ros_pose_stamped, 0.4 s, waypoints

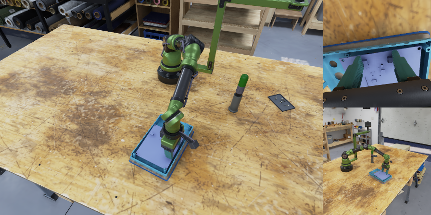R 516 185 811, -10 1 -100, 99 -13 -10, 60. Camera 924 304 1481, -65 -26 -72, -36 93 -2
pose: {position: {x: 0.5156, y: 0.1849, z: 0.8113}, orientation: {x: -0.750, y: -0.659, z: 0.035, w: 0.035}}
gripper: {position: 0.0597}

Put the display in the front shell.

pose: {position: {x: 0.5152, y: 0.1851, z: 0.8077}, orientation: {x: -0.751, y: -0.659, z: 0.032, w: 0.023}}
gripper: {position: 0.0496}
